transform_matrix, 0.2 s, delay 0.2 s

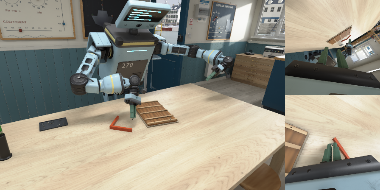R 480 -230 832, 51 -32 -80, 26 -83 50, 6. L 466 456 959, -17 -81 -56, 58 -54 60, 28. Base. Camera 1239 -709 1321, -76 54 -37, 57 82 3
right matrix: 0.819 0.259 0.513 0.480 0.461 -0.828 -0.320 -0.230 0.342 0.498 -0.797 0.832; gripper: 0.006
left matrix: 0.794 0.584 -0.169 0.466 0.227 -0.544 -0.808 0.456 -0.564 0.603 -0.564 0.959; gripper: 0.028
base: 0.000 0.000 0.000

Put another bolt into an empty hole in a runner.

right matrix: 0.804 0.032 0.594 0.500 0.236 -0.934 -0.270 -0.140 0.546 0.357 -0.758 0.834; gripper: 0.000
left matrix: 0.795 0.583 -0.168 0.466 0.227 -0.543 -0.808 0.456 -0.563 0.604 -0.564 0.959
